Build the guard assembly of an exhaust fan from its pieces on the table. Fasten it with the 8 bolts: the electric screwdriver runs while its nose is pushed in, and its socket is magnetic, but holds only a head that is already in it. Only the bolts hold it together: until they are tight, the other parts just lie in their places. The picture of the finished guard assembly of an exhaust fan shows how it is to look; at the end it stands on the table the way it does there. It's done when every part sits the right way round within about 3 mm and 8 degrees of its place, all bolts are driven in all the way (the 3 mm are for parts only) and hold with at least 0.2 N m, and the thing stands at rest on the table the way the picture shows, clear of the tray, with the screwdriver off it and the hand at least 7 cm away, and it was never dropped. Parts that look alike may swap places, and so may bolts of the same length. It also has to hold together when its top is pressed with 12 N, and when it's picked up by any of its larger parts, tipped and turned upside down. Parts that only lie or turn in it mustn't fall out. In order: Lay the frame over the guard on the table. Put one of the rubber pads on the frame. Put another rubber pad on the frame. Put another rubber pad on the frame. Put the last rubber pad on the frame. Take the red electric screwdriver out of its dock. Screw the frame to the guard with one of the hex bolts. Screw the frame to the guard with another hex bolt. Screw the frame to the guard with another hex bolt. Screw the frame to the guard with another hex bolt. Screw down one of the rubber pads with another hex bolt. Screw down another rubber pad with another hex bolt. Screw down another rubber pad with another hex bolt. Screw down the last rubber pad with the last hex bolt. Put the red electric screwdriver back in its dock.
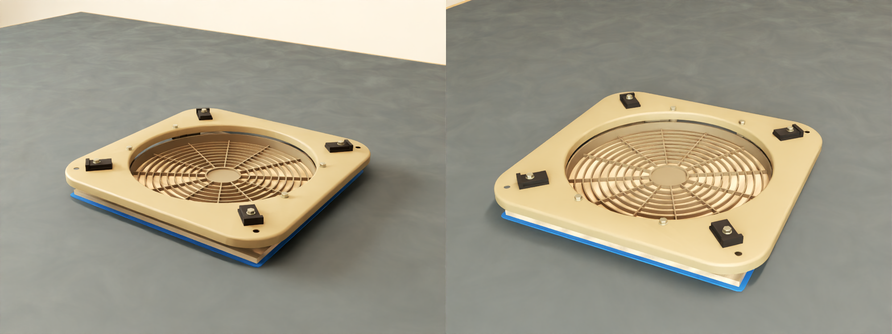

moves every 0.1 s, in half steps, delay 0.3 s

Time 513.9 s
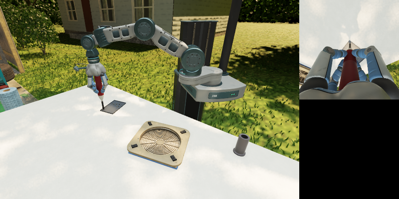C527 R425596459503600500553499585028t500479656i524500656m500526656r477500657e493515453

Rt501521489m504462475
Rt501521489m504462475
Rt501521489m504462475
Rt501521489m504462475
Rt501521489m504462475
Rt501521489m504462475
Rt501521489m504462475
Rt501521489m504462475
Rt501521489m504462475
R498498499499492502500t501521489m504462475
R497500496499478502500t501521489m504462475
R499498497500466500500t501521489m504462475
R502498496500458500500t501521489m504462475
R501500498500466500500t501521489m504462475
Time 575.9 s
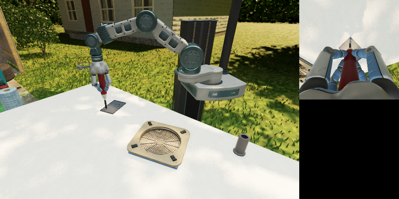C527 R429595461504600498541501591027t500480656i524500656m500525656r477500657e495508455

Rt501522488i462497474m504465478r540497471
R500496500500498500500t501522488i461497474m504465478r540497471
R498490499500488500500t501522488i461497474m504465478r540497471
R496484500500474500500t501522488i462497474m504465478r540497471
R490486502501456503500t501522488i462497474m504465478r540497471
R488492505501444503500t501522488i462497474m504465478r540497471
R486496504500446500500t501522488i461497474m504465478r540497471
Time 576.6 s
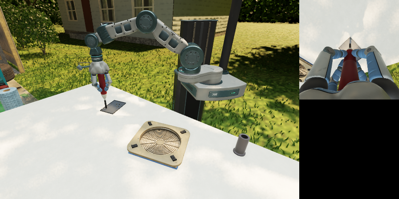C527 R429594461504600498536501593027t500480656i524500656m500525656r477500657e495508455

R487496502500456500500t501522488i461497474m504465478r540497471
R493498501500474500500t501522488i462497474m504465478r540497471
R498496499t501522488i462497474m504465478r540497471
Rt501522488i462497474m504465478r540497471
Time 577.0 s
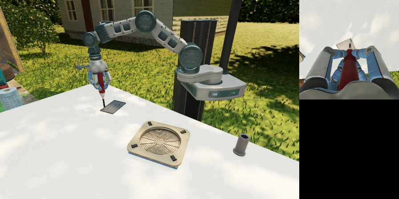C527 R426593462504600499500501600027t500480656i524500656m500525656r477500657e493509456

Rt501522488i461497474m504465478r540497471
Rt501522488i461497474m504465478r540497471
Rt501522488i462497474m504465478r540497471
Rt501522488i462497474m504465478r540497471
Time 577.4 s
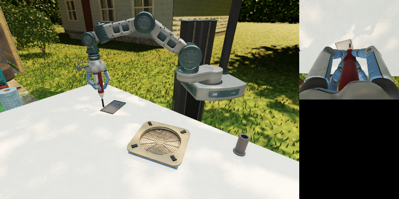C527 R425593461504600500492501600027t500480656i524500656m500525656r477500657e493509456

Rt501522488i462497474m504465478r540497471
Rt501522488i461497474m504465478r540497471
Rt501522488i461497474m504465478r540497471
Rt501522488i462497474m504465478r540497471
Rt501522488i462497475m504465479r540497471
Rt501522488i462497474m504465478r540497471
Rt501522488i461497474m504465478r540497471
Rt501522488i461497474m504465478r540497471
Rt501522488i462497474m504465478r540497471
Rt501522488i462497475m504465479r540497471
Rt501522488i462497474m504465478r540497471
Rt501522488i461497474m504465478r540497471
R499498497t501522488i461497474m504465478r540497471
R492504494t501522488i462497474m504465478r540497471
R490508490t501522488i462497475m504465479r540497471
R492508494t501522488i462497474m504465478r540497471
R497502496t501522488i461497474m504465478r540497471
R500500500t501522488i461497474m504465478r540497471
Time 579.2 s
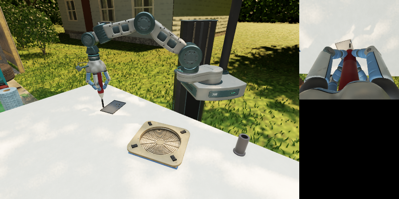C527 R425593461504600500493501600027t500480656i524500656m500525656r477500657e492510456

Rt501522488i462497474m504465478r540497471
Rt501522488i462497475m504465479r540497471
Rt501522488i462497474m504465478r540497471
Rt501522488i461497474m504465478r540497471
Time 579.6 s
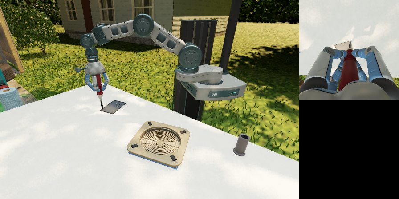C527 R424595460504600500493501600027t500480656i524500656m500525656r477500657e491512456

Rt501522488i461497474m504465478r540497471
Rt501522488i462497474m504465478r540497471
Rt501522488i462497475m504465479r540497471
R502498501t501522488i462497475m504465479r540497471
R502500501t501522488i461497474m504465478r540497471
R500500500t501522488i461497474m504465478r540497471
R500500500t501522488i462497474m504465478r540497471
R505500498t501522488i462497475m504465479r540497471
R514500496t501522488i462497474m504465478r540497471
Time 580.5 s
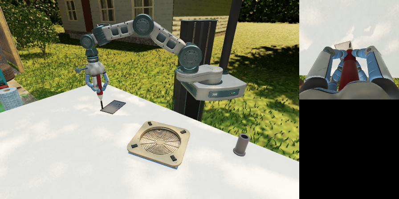C527 R424596460504600500493501600027t500480656i524500656m500525656r477500657e491512456

R514500494500526500500t501522488i462497475m504465478r540497471
R508498498500562500500t501522488i463497476m504465479r540497471
R502498501500586500500t501522488i462497475m504465478r540497471
R499500502500592500500t501522488i461497474m504465478r540497471
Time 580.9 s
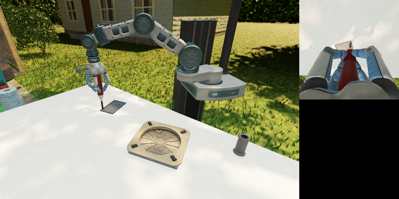C527 R425596460503600499499501600027t500480656i524500656m500525656r477500657e492510455

R496498500500566500500t501522488i461497474m504465478r540497471
R494498499500530500500t501522488i462497475m504465478r540497471
R494498499t501522488i462497475m504465478r540497471
Rt501522488i461497474m504465478r540497471
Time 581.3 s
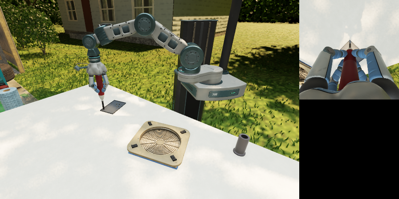C527 R425596459502600498553500585027t500480656i524500656m500525656r477500657e493511455

Rt501522488i461497474m504465478r540497471
Rt501522488i461497474m504465478r540497471
Rt501522488i462497474m504465478r540497471
Rt501522488i462497474m504465478r540497471
Rt501522488i461497474m504465478r540497471
Rt501522488i461497474m504465478r540497471
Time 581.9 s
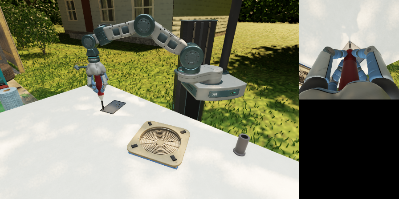C527 R425596459502600498556500583027t500480656i524500656m500525656r477500657e492512455

Rt501522488i461497474m504465478r540497471
Rt501522488i462497474m504465478r540497471
Rt501522488i462497474m504465478r540497471
Rt501522488i461497474m504465478r540497471
Rt501522488i461497474m504465478r540497471
Rt501522488i461497474m504465478r540497471
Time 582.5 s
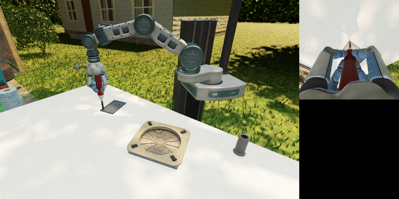C527 R425596459502600498556500583027t500480656i524500656m500525656r477500657e492512455

Rt501522488i462497474m504465478r540497471
Rt501522488i462497474m504465478r540497471
Rt501522488i461497474m504465478r540497471
R504496500500500504500t501522488i461497474m504465478r540497471
R520488504497498514500t501522488i461497474m504465478r540497471
R543484509494496528500t501522488i461497474m504465478r540497471
R566490517493494544500t501522488i462497475m504465479r540497471
R584504522489492555500t501522488i462497475m504465479r540497471
R588520526486490560500t501522488i462497474m504465478r540497471
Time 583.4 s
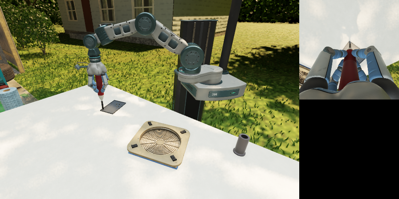C527 R426595460498600497555503583027t500480656i524500656m500525656r477500657e496509454

R586532530483490561500t501522488i461497474m504465478r540497471
R580544529479490561500t501522488i461497474m504465478r540497471
R572552527478490559500t501522488i462497474m504465478r540497471e524546612
R558552527481492553500t501522488i462497475m504465478r540497471
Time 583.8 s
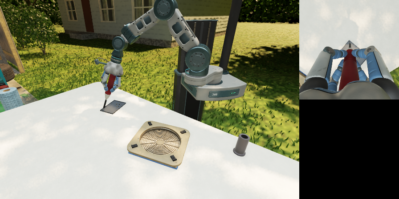C527 R442597464458590487542532585027t500480656i524500656m500525656r477500657e523493457

R543548525485494546500t501522488i462497475m504465478r540497471e515604633
R530538520487494536500t501522488i462497475m504465478r540497471
R523532512490496527500t501521488i462497474m504465478r540497471
R511518508t501521488i461497474m504465478r540497471
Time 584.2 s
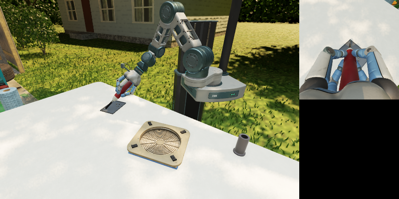C527 R455607469428563472518556581027t500480656i524500656m500526656r477500657e526506482

Rt501521488i461497474m504465478r540497471
Rt501521488i462497474m504465478r540497471
Rt501521488i462497475m504465478r540497471
Rt501521488i462497475m504465478r540497471
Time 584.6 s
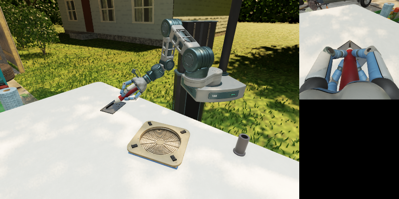C527 R458613472419550468507562578027t500480656i524500656m500526656r477500657e529518493

Rt501521488i462497475m504465478r540497471
Rt501521488i462497475m504465478r540497471
Rt501521488i462497474m504465477r540497470
Rt501521488i462497474m504465477r540497470
Rt501521488i462497475m504465478r540497471
Rt501521488i462497475m504465478r540497471
Rt501521488i462497475m504465478r540497471
Ri462497475m504464478r540497471
Ri462497475m504464478r540497471
Ri462497475m504464478r540497471
Rt501521488i462497474m504464477r540497470
Rt501521488i462497474m504464477r540497470
Ri462497475m504464478r540497471
